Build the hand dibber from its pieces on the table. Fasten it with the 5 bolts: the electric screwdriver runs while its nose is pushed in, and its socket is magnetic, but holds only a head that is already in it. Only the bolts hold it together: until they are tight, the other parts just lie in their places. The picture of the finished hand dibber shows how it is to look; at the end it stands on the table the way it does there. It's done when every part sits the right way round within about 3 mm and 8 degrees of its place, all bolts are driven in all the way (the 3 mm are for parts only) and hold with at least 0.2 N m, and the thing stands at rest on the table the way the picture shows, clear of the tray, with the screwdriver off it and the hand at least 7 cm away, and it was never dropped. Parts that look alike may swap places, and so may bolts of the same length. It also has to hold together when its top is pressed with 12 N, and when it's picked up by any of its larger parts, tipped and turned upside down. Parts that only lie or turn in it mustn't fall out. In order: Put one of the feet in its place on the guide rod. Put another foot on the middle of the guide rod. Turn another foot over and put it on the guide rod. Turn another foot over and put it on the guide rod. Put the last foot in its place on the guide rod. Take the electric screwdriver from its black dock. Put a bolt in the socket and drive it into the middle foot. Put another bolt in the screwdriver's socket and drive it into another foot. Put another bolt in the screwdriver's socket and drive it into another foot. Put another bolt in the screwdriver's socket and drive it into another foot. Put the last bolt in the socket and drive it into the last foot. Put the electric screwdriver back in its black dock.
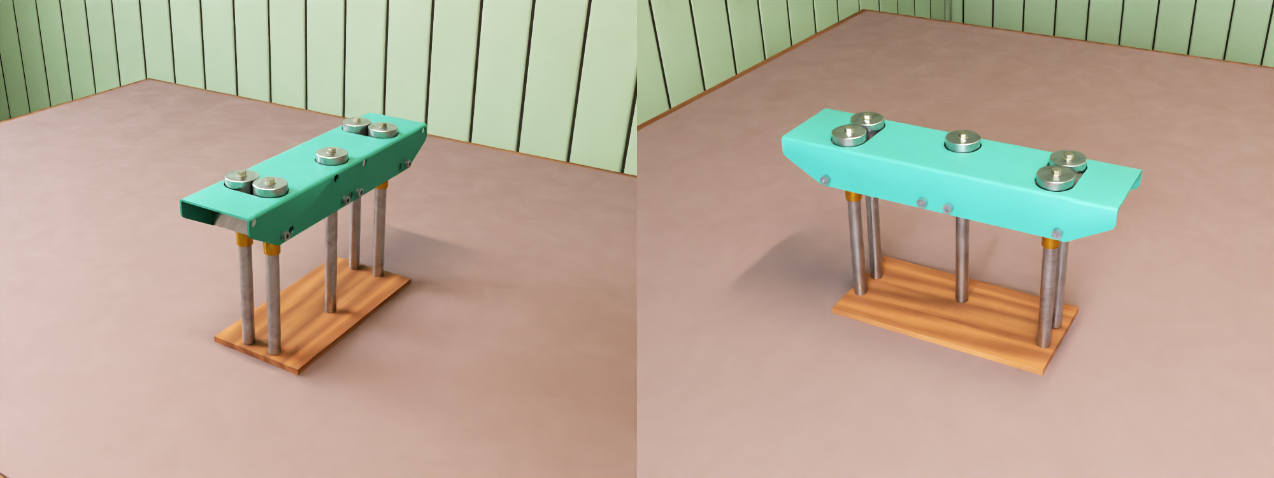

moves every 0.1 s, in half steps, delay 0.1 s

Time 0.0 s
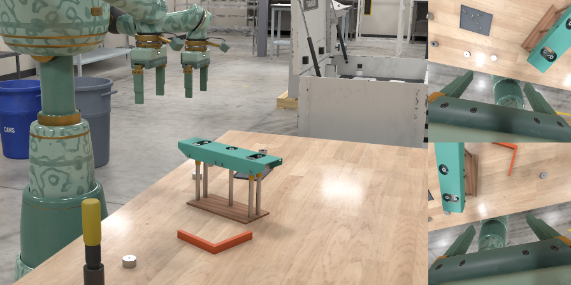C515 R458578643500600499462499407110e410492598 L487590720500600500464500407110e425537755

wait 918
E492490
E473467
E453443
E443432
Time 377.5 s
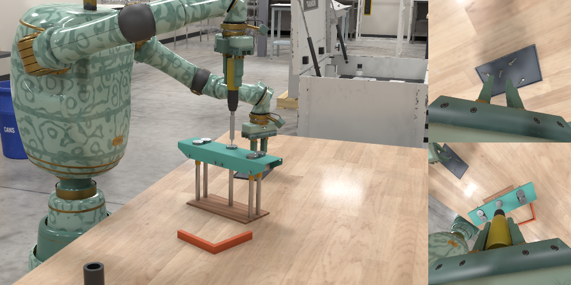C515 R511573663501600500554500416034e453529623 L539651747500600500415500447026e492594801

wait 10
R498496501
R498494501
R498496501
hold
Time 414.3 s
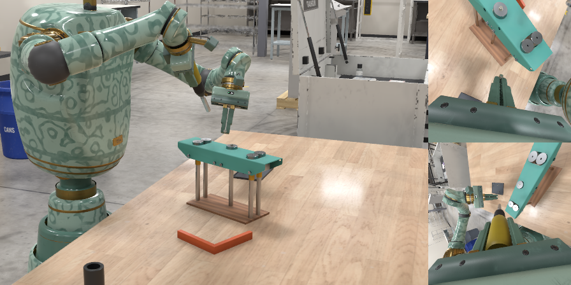C515 R485567654527571565498568427034e411547584 L507615701484589458402489514003e497592788

L453442435476524494500
L459450441478522494500e503508454
L466458451481518495500
L478472470488510496500
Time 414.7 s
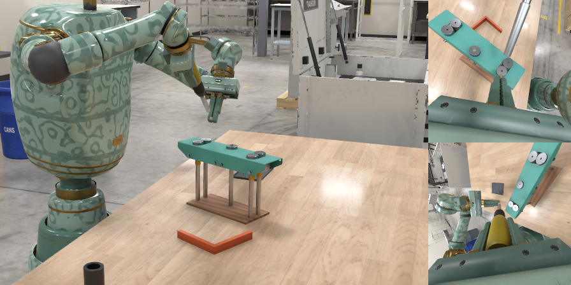C515 R485567654527571565498568427034e411547584 L498603687479582447406497533003e498593779

L489486487495504498500
R498498501
hold
hold
hold
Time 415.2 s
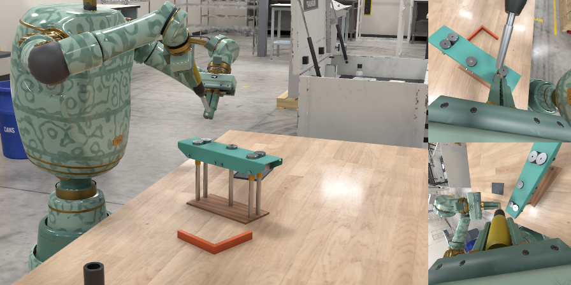C515 R485567654527571565498568427034e411547584 L496601685478580445407500536003e499594775

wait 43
R497500503
R492504507
R491508510
R492506512
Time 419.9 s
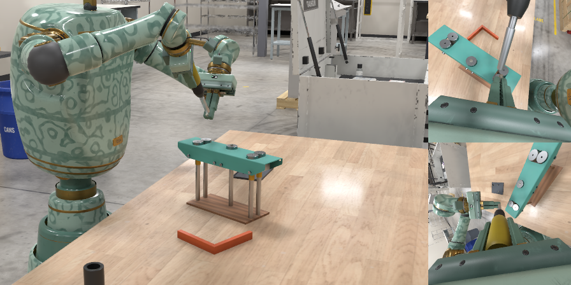C515 R484568655527571565498568427034e410548584 L496601685478580445407500536003e499594775

R495504509
R498502507 L498496501
R500502504497492493500
R500502504492478480500
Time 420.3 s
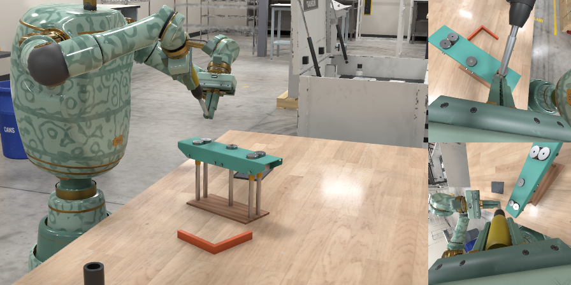C515 R484569657527571565498568427034e410548584 L496600685478580445407500536003e499593775

R500502504489464466500
R499502503485454456500
R499500503484456459500
R499500503486464465500
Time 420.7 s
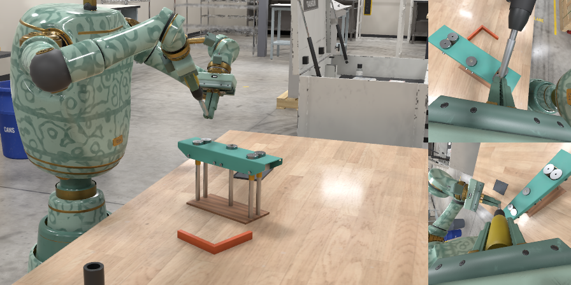C515 R484570657527570566536556425034e411551584 L496600685478581445407500536003e499593775

R499500503495486487500
R499500503508522520500 L497498499498502501500
R499500503518548545500
R499500503522560556500
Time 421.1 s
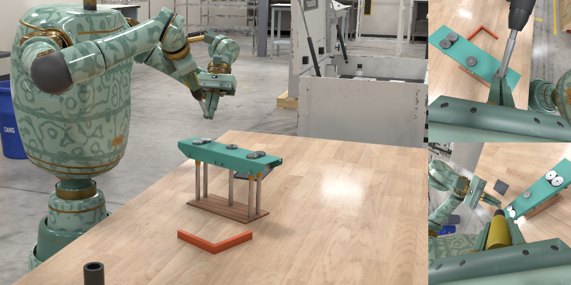C515 R484570657527571565535556425034e411552584 L496601685478580445407500537003e499593775

R501498502524564561500
R501498502523564560500
R499500503523562558500
R498498501521558554500
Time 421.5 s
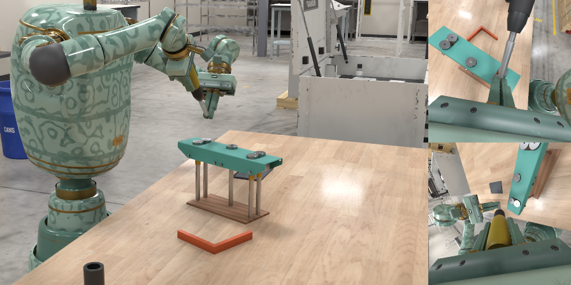C515 R484570658526571565471570435034e411548584 L496601684478580445407500537003e499593775

R500498500511530528500
R500498500495486487500e500496500
R500498500483454457500
R498498501478442444500
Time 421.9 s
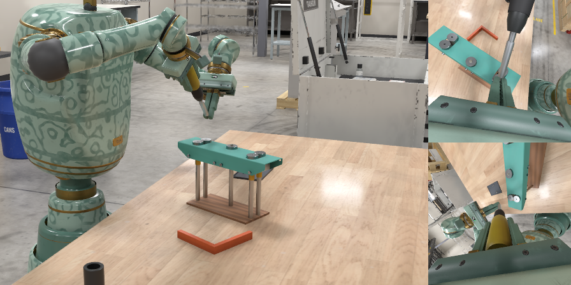C515 R484570658526571565460569440034e410546584 L496601684478580445407500537003e499594775

R498498501477438440500
R500500500476434439500
R500500500477438442500
R501500502481444445500
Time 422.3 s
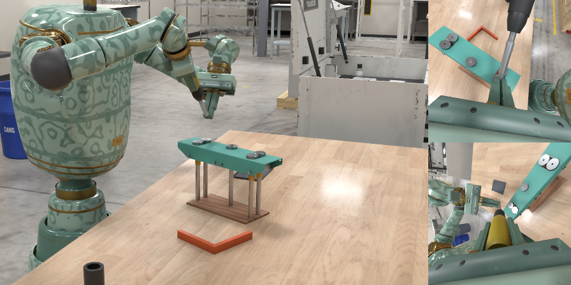C515 R484571657526571565524561424034e412550585 L496600684478580445407500537003e499594775

R499498503486458460500
R499498503493482481500 L498498501
R499498503498496494500
hold
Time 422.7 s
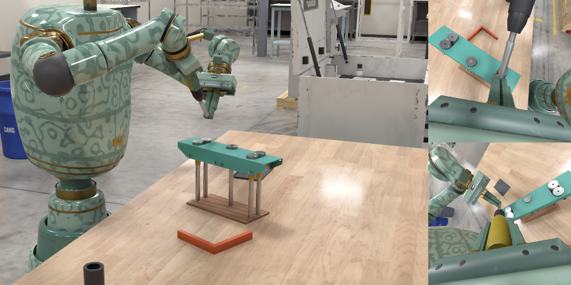C515 R484571657527571565555545429034e412553585 L496601685478580445407500537003e499594775

hold
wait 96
L498500501500500500515
L498500501500500500512
hold
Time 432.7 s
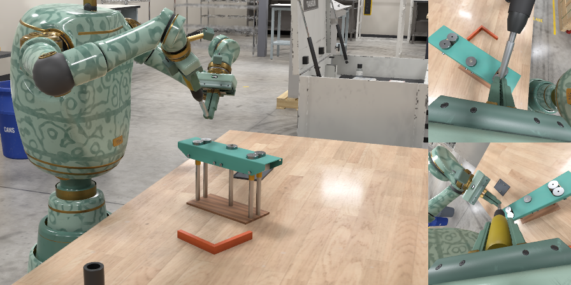C515 R484571657527571565555545429034e412553585 L496601685478580445407500537004e499594775

hold
R500496500502500499500
L501498504
L504494511
